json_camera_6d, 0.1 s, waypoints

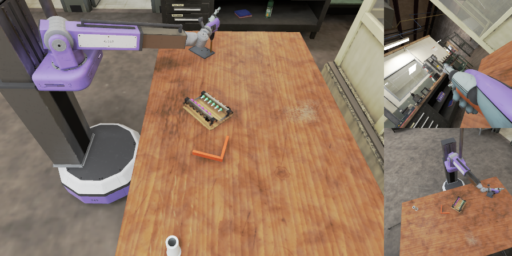R 104 -664 1489, -26 -75 61, 96 -24 11, 0, tips 66 95 80, 21 32 68, 5 31 69, -11 30 70, -28 37 72. Base. Camera 1655, 0 -66 -75
{"arm": {"position": [0.104, -0.664, 1.489], "rotation": [-0.065, -0.621, -0.781, 0.964, -0.242, 0.112], "gripper": 0.000, "thumb": [0.066, 0.095, 0.080], "index": [0.021, 0.032, 0.068], "middle": [0.005, 0.031, 0.069], "ring": [-0.011, 0.030, 0.070], "little": [-0.028, 0.037, 0.072]}, "base": [0.000, 0.000, 0.000]}

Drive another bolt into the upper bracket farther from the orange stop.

{"arm": {"position": [0.116, -0.666, 1.490], "rotation": [-0.068, -0.628, -0.775, 0.984, -0.170, 0.051], "gripper": 0.000, "thumb": [0.065, 0.096, 0.080], "index": [0.022, 0.033, 0.063], "middle": [0.005, 0.033, 0.064], "ring": [-0.011, 0.032, 0.065], "little": [-0.028, 0.037, 0.070]}, "base": [0.000, 0.000, 0.000]}
